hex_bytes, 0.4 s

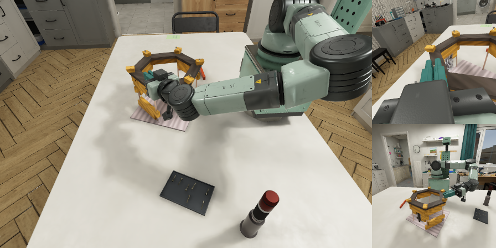R -127 351 566, -56 15 82, 83 1 56, 6. Camera 584, -1 72 70, 100 1 0

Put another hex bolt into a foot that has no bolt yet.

7CF7FF806800800800FFF
